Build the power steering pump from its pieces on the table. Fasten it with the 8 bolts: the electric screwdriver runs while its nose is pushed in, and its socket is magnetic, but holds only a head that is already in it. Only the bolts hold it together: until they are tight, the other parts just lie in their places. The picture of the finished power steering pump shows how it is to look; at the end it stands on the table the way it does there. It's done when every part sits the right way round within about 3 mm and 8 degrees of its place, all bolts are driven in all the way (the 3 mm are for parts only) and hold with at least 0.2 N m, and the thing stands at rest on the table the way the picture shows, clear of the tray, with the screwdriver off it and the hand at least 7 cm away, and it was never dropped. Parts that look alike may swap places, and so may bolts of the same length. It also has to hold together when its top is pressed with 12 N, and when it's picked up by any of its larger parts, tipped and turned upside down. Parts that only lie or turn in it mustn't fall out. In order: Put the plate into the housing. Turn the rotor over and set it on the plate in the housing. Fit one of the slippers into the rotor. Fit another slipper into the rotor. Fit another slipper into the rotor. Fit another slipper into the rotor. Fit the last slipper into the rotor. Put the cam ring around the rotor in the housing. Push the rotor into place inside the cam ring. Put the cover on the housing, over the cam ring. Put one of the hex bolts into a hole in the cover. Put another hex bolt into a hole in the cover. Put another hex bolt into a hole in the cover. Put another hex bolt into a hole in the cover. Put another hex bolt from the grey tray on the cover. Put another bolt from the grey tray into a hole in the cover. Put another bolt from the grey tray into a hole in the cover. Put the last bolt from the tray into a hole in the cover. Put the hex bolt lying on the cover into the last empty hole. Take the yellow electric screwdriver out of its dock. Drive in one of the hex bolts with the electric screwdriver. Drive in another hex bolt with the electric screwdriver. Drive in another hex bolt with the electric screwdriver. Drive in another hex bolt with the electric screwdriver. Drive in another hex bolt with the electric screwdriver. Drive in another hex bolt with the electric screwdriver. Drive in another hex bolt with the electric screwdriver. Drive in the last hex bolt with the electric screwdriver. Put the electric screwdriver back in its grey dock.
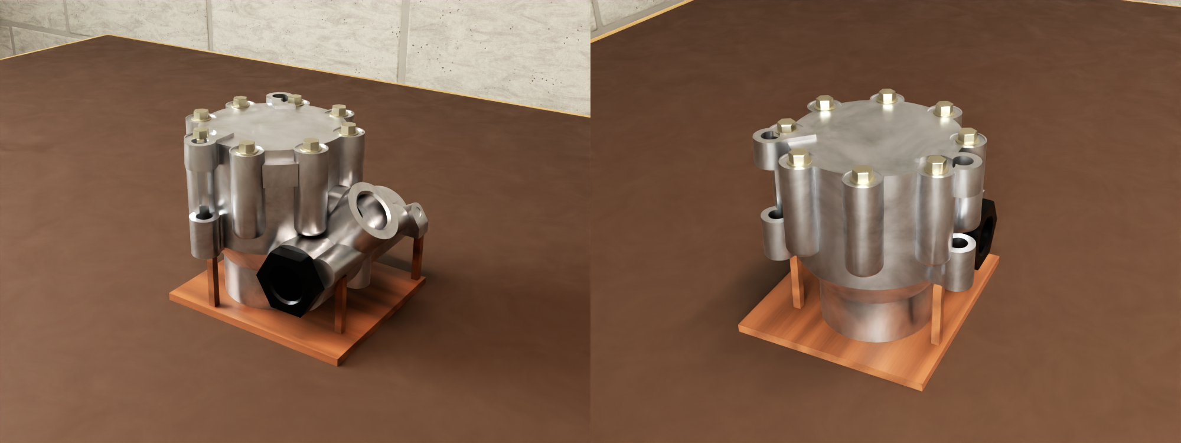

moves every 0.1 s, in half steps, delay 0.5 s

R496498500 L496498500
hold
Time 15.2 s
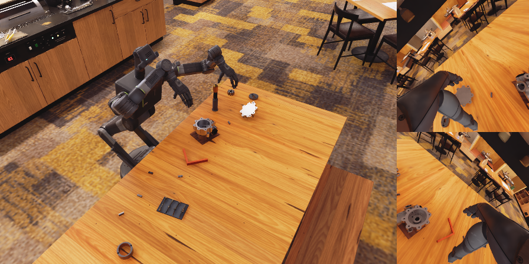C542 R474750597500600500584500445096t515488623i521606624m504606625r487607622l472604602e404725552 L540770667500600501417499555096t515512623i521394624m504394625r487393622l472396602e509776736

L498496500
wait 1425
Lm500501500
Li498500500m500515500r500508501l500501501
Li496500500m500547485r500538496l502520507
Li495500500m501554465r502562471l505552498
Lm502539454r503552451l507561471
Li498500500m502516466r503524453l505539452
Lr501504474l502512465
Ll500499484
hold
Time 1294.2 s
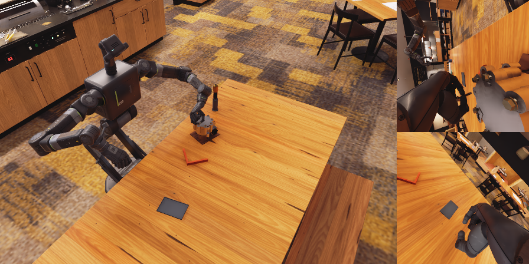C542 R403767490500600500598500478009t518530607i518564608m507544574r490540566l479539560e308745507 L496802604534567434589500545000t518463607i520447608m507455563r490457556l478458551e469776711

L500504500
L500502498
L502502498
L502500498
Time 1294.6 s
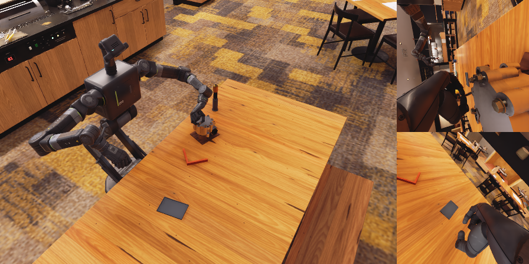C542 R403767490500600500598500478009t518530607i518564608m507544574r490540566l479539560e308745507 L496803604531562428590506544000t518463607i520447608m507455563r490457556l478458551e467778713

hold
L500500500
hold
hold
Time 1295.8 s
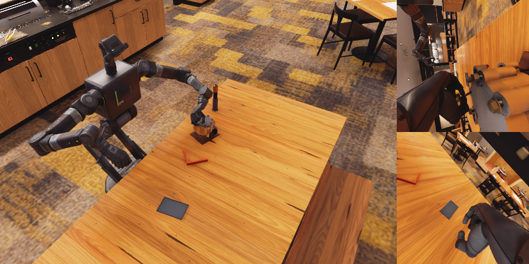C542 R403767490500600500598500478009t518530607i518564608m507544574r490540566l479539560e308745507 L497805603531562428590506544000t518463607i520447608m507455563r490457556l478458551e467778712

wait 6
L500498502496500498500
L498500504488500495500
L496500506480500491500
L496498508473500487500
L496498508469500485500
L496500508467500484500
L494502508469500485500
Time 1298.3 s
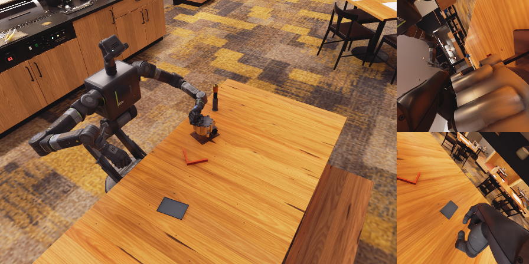C542 R403767490500600500598500478009t518530607i518564608m507544574r490540566l479539560e308746507 L495805606540520411591504541000t518463607i520448608m507455563r490457556l478458551e451794718

Li501505497
hold
hold
Li501504497
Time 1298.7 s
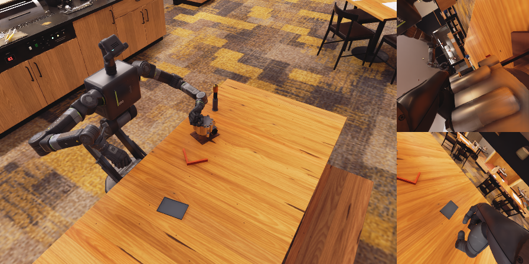C542 R403767490500600500598500478009t518530607i518564608m507544574r490540566l479539560e308745507 L495805606540521410591504541000t518463607i520448607m507455563r490457556l478458551e451794717

hold
hold
hold
hold
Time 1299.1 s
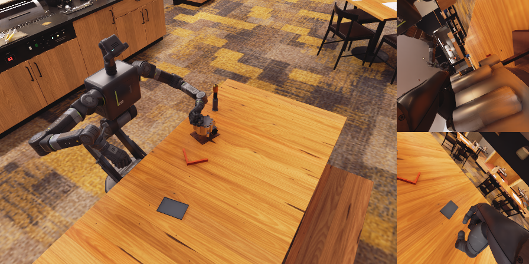C542 R403767490500600500598500478009t518530607i518564608m507544574r490540566l479539560e308745507 L495805606540520410591504541000t518463607i519449607m507455563r490457556l478458551e451795717

hold
hold
hold
hold
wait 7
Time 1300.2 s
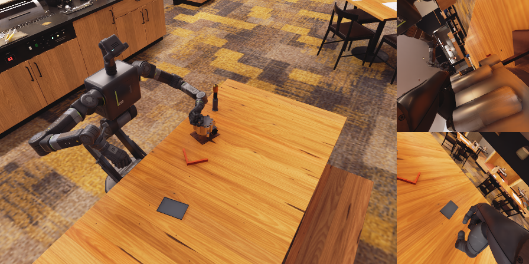C542 R403767490500600500598500478009t518530607i518564608m507544574r490540566l479539560e308745507 L495805606540520410591504541000t518463607i519449607m507455563r490457556l478458551e451795717

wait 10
Li501504498
hold
Lt500495498
hold
Li500504497
hold
hold
hold
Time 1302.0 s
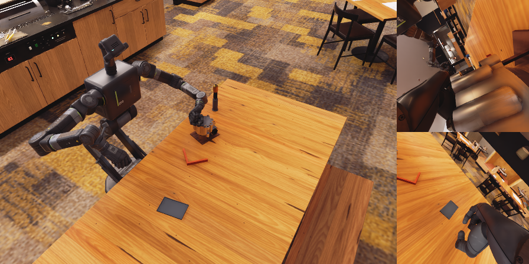C542 R403767490500600500598500478009t518530607i518564608m507544574r490540566l479539560e308745507 L495805606540520410591504541000t518463607i520449607m507455563r490457556l478458551e451795717

hold
hold
hold
hold
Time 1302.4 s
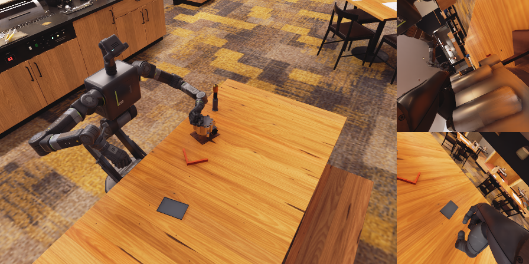C542 R403767490500600500598500478009t518530607i518564608m507544574r490540566l479539560e308745507 L495805606540520410591504541000t518463607i519449607m507455563r490457556l478458551e451795717

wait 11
Lt500496498i501503498
Lt500498499i500501499
Lt500501500i500499500
hold
Lt500502500i500498500
Lt500503500i499497500
L500500500t500506501i499495500m500500501
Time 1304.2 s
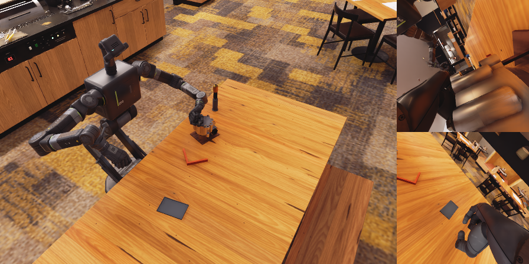C542 R403767490500600500598500478009t518530607i518564608m507544574r490540566l479539560e308745507 L495805606540520410591504541000t518463607i519448608m507455563r490457556l478458551e451795717

Lt500508500i499492500m500501505r500502505l500502504
Lt500507499i499493500m500500506r500503506l500501504
Lt500505499m500500506r500502507l500501505
Lm499500505r500501505l501501505
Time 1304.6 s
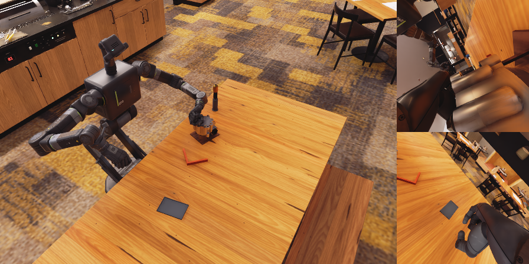C542 R403767490500600500598500478009t518530607i518564608m507544574r490540566l479539560e308745507 L495805606540520410591504541000t518465607i519446607m507455563r490457556l478458551e451795717

Lt500501499m499501505r500500504
Lt500499499m500500502
L500496504m500500502l500500501
L498492508t500498500m500500501
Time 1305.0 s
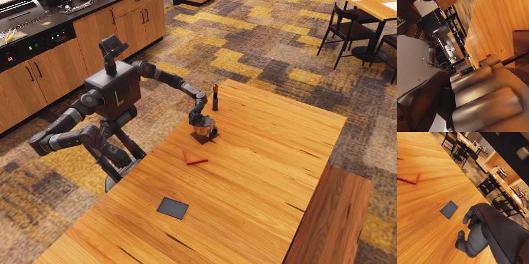C542 R403767490500600500598500478009t518530607i518564608m507544574r490540566l479539560e308745507 L495805606540520410591504541012t518473606i518438608m507455569r490460562l478460555e451795717

L495484514t500498500
L491474518t500498501
L489468520t500497500
L491466522t500497500
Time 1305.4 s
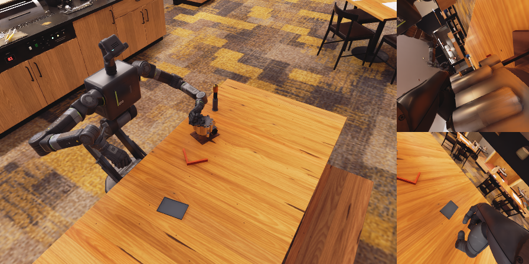C542 R403767490500600500598500478009t518530607i518564608m507544574r490540566l479539560e308745507 L495805606540520410591504541012t518473606i518437608m506456573r490460566l479461559e451794717

L495474516t500498500
hold
hold
hold
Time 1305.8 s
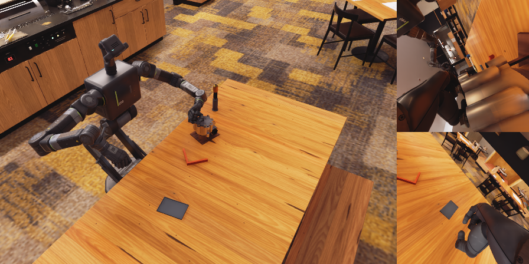C542 R403767490500600500598500478009t518530607i518564608m507544574r490540566l479539560e308745507 L493801609540520411591504542009t518471606i518437608m506456574r490460566l479461560e450792721

L500498500
hold
hold
hold
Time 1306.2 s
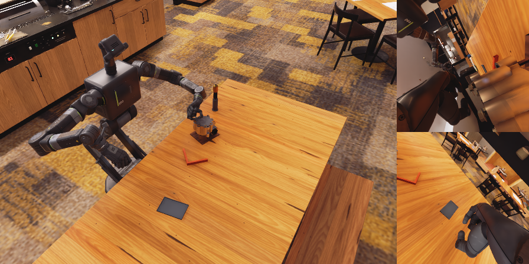C542 R403767490500600500598500478009t518530607i518564608m507544574r490540566l479539560e308745507 L493798611540520411591505542007t518469606i518437608m506456574r490460566l479461560e450790723

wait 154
L500490502
L500466502e510480508
L502438506500496504500
L505414512502490510500
L509402520505482518500e516430539
L511394527507476522500
L509394528507474526500
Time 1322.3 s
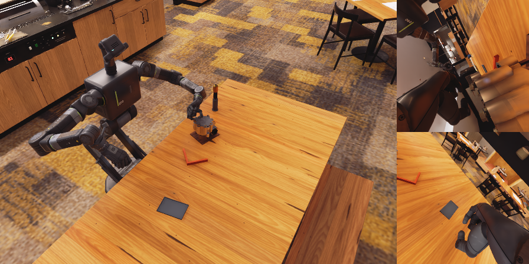C542 R403767490500600500598500478009t518530607i518564608m507544574r490540566l479539560e308745507 L493795611540520411591505542007t518469606i518437608m506456574r490460566l479461560e450789724

L509396526507474528500e508396542
L509406526507472528500
L511424529507472528500
L511448531507472528500
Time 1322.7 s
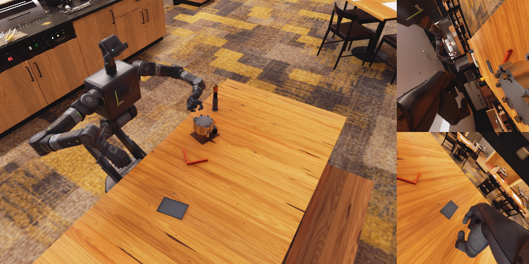C542 R403767490500600500598500478009t518530607i518564608m507544574r490540566l479539560e308745507 L494778615547527416585512551007t518469606i518437608m506456574r490460566l479461560e454776730

L513468531509472528500
L513484529509470528500
L513492529509470528500
L513494529507472528500
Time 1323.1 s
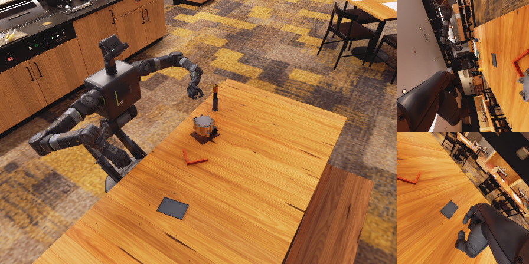C542 R403767490500600500598500478009t518530607i518564608m507544574r490540566l479539560e308745507 L496760621555541427570524567007t518469606i518437608m506456574r490460566l479461560e454756738

L513496529507472530500
L513496529509472530500
L515494531509472528500
L515494529509472528500
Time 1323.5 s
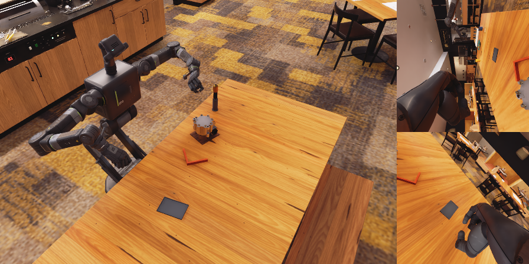C542 R403767490500600500598500478009t518530607i518564608m507544574r490540566l479539560e308745507 L498756627559556441550532580007t518469606i518437608m506456574r490460566l479461560e450741742

L517496529509470528500
L515498527509470528500
L515498529509472528500
L515498529509472528500
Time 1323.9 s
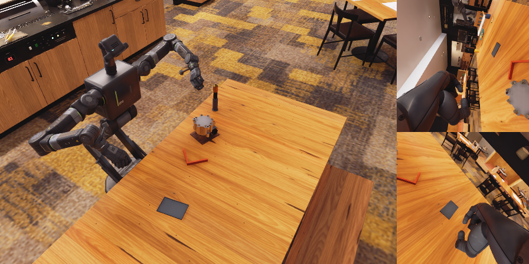C542 R403767490500600500598500478009t518530607i518564608m507544574r490540566l479539560e308745507 L501756633555570456527535590007t518469606i518437608m506456574r490460566l479461560e446728744

L517496531509472528500
L517496531509470528500e481432467
L515498529509472528500
L515506529509472528500
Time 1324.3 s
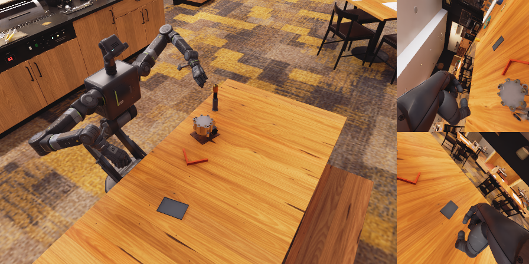C542 R403767490500600500598500478009t518530607i518564608m507544574r490540566l479539560e308745507 L503756639548583470502533594007t518469606i518437608m506456574r490460566l479461560e441711741

L517512529509472528500
L519522531509472528500e505472472
L517528531509472528500e511484478
L517534529507472528500e517492483
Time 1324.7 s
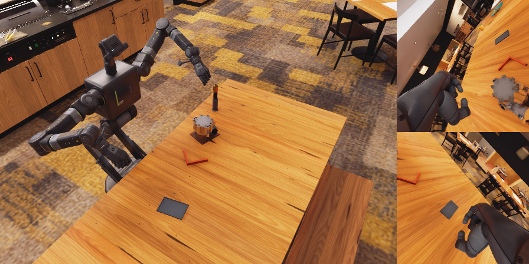C542 R403767490500600500598500478009t518530607i518564608m507544574r490540566l479539560e308746507 L505756646535592484478525594007t518469606i518437608m506456574r490460566l479461560e438699735

L515532527507474526500
L513528523507478522500
L509522516507482516500e513494483
L507516512505488512500
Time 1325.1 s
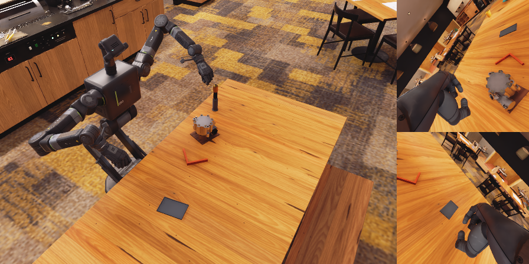C542 R403767490500600500598500478009t518530607i518564608m507544574r490540566l479539560e308746507 L508760652518598494456514589007t518469606i518437608m506456574r490460566l479461560e439693730

L504508506502494506500
hold
hold
hold
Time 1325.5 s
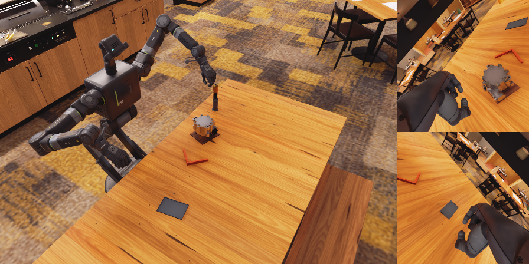C542 R403767490500600500598500478009t518530607i518564608m507544574r490540566l479539560e308745507 L509766657503600500442502581007t518469606i518437608m506456574r490460566l479461560e442692726

hold
R500496500 L502496502e500504506
R500486500 L500484502e505522526
R500468502e502482500 L500468502e510532545
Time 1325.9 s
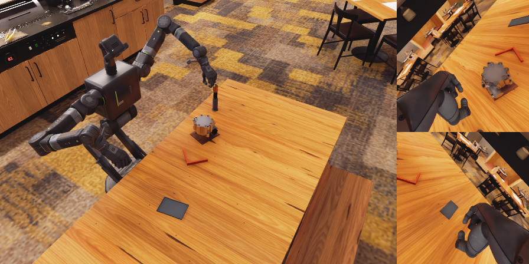C542 R403767490500600500598500478009t518530607i518564608m507544574r490540566l479539560e308746507 L510767658500600501440500580007t518469606i518437608m506456574r490460566l479461560e442692726

R500450502e504468500 L500452502e516528549
R500442502e504456500 L502444502e518514539
R500436500e506448502 L502436502e517500531
R502434498e506448500 L502434500e515486523
R502436498e508450502 L500436498e515476519
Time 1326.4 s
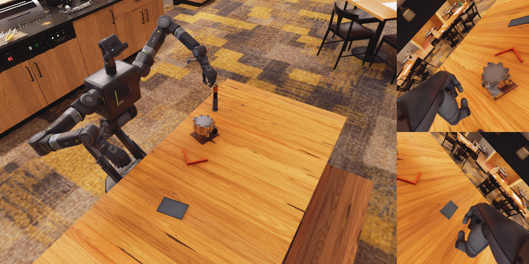C542 R403764490500600500598500478009t518530607i518564608m507544574r490540566l479539560e308744507 L509764658500600501440500580007t518469606i518437608m506456574r490460566l479461560e443696730

R502444498e508456502 L500444498e515474515
R502458500e506468502 L502458500e513478513
R502474500 L502474500e514488511
Re504496502
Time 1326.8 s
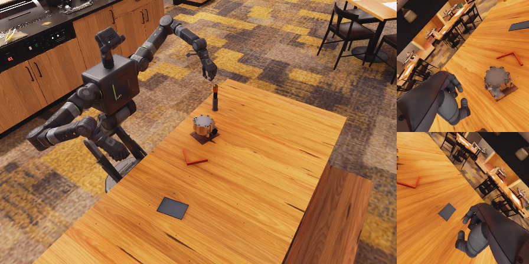C542 R403752491500600500598500478009t518530607i518564608m507544574r490540566l479539560e310735507 L510752658500600501440500580007t518469606i518437608m506456574r490460566l479461560e446697736

Le506506504
hold
hold
hold
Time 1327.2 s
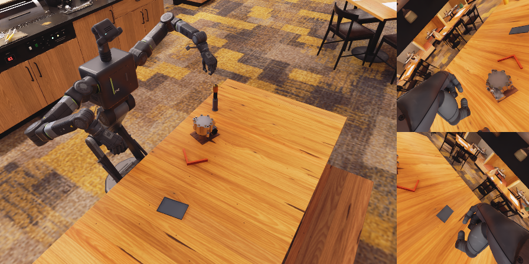C542 R403743490500600500598500478009t518530607i518564608m507544574r490540566l479539560e311727507 L510743658500600501440500580007t518469606i518437608m506456574r490460566l479461560e448693738

hold
hold
B500502500
B500507500
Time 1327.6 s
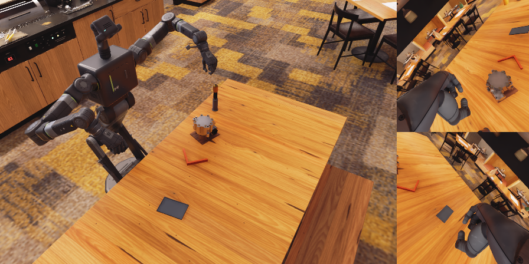C542 R404743490500600500598500478009t518530607i518564608m507544574r490540566l479539560e311728507 L510743658500600501440499580007t518469606i518437608m506456574r490460566l479461560e448694739

B500513500
B500520500
B500525500
B500531500
B501536499
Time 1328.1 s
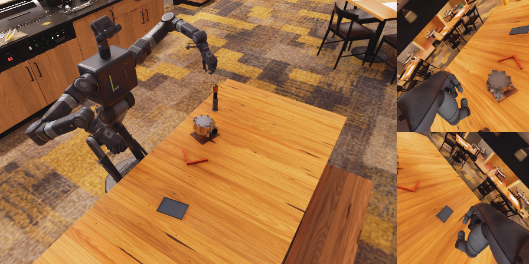C542 R404743490500600500598500478009t518530607i518564608m507544574r490540566l479539560e312728508 L510743658500600501440500580007t518469606i518437608m506456574r490460566l479461560e449694739

B501541499
B500545499
B500549500
B501554500
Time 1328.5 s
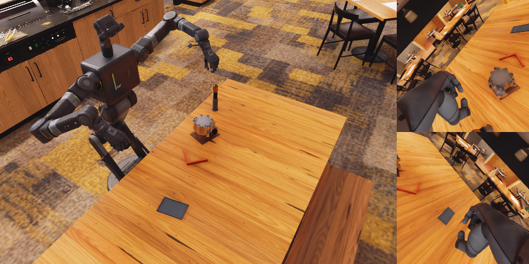C542 R408743498500600500598500478009t518530607i518564608m507544574r490540566l479539560e317728516 L515743665500600501440500580007t518469606i518437608m506456574r490460566l479461560e454694748

B501557500
B500561499
B500564499
B501566499
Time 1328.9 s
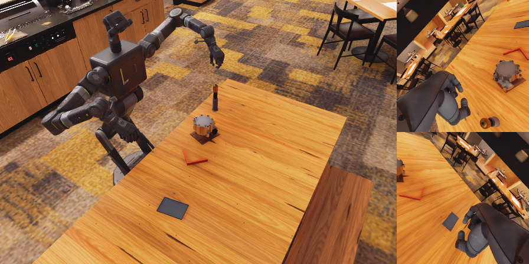C542 R418743512500600500598500478009t518530607i518564608m507544574r490540566l479539560e327728532 L524743679500600501440499580007t518469606i518437608m506456574r490460566l479461560e465694763

B501568500
B501570500
B500571499
B500571499
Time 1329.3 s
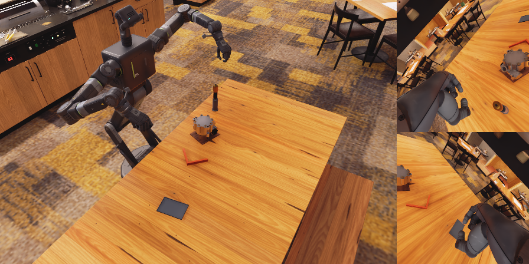C542 R431743532500600500598500478009t518530607i518564608m507544574r490540566l479539560e340728553 L538743700500600501440499580007t518469606i518437608m506456574r490460566l479461560e478694784

B501570499
B501570500
B501569499
B500568499
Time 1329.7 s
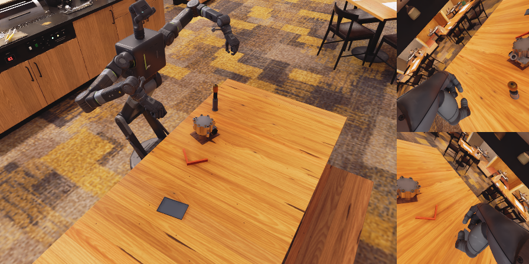C542 R446743556500600500598500478009t518530607i518564608m507544574r490540566l479539560e356728577 L553743724500600501440500580007t518469606i518437608m506456574r490460566l479461560e494694808

B500565499
B500563500
B501560500
B501557499
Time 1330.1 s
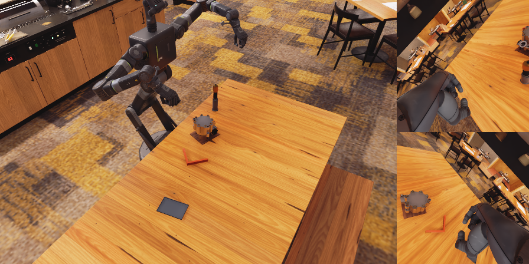C542 R462743581500600500597500478009t518530607i518564608m507544574r490540566l479539560e372728602 L570743748500600501440500580007t518469606i518437608m506456574r490460566l479461560e511694832

B501553499
B500549500
B500544500
B500539500
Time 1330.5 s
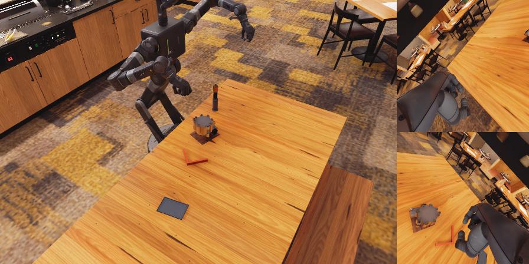C542 R477743604500600500597500478009t518530607i518564608m507544574r490540566l479539560e386728624 L585743771500600501440500580007t518469606i518437608m506456574r490460566l479461560e525694854

B501534499
B501529500
B500524500
B500518500
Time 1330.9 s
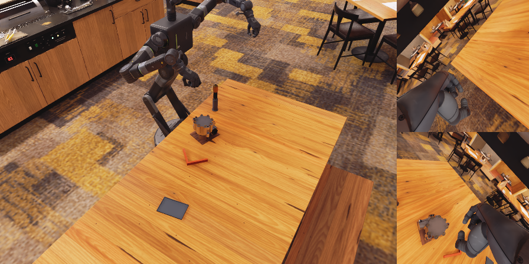C542 R489743622500600500597500477009t518530607i518564608m507544574r490540566l479539560e398728641 L597743789500600501441500580007t518469606i518437608m506456574r490460566l479461560e537694871

B500512499
B500506500
hold
hold
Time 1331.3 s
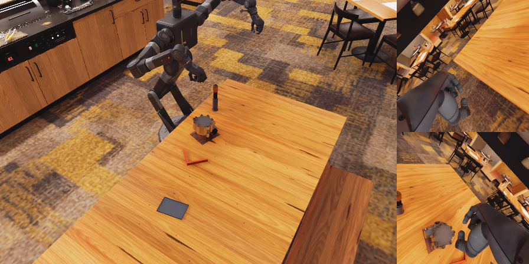C542 R496743633500600500597500477009t518530607i518564608m507544574r490540566l479539560e405728652 L605743800500600501441500580007t518469606i518437608m506456574r490460566l479461560e544694882

hold
hold
hold
hold
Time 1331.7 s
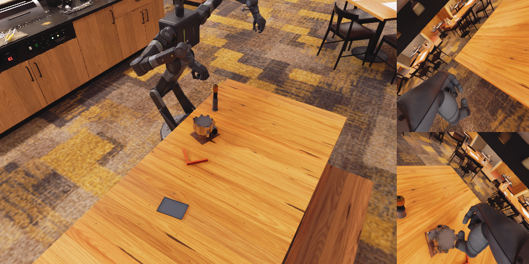C542 R499743637500600500597500477009t518530607i518564608m507544574r490540566l479539560e406728655 L607743804500600501441500581007t518469606i518437608m506456574r490460566l479461560e546694884

hold
hold
hold
hold
